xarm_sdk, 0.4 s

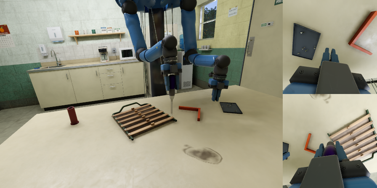R 556 4 198, 19 2 -98, 18 -98 1, 39. L 452 286 74, -2 -6 -100, -13 -99 6, 9. Base. Camera 1224 -130 412, -94 -4 -33, -2 100 -8
right.set_servo_cartesian([555.8, 3.8, 198.0, 179.5, -10.9, 10.3])
right.set_gripper_position(351)
left.set_servo_cartesian([451.8, 286.1, 74.0, 176.4, 1.0, -7.5])
left.set_gripper_position(78)
base.move(0.0, 0.0, 0.0)

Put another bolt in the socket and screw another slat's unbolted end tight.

right.set_servo_cartesian([555.4, 3.6, 199.2, 179.5, -10.8, 10.3])
right.set_gripper_position(265)
left.set_servo_cartesian([444.3, 313.2, 63.2, 177.4, -0.4, -24.7])
left.set_gripper_position(79)
base.move(0.0, -0.1, 0.0)
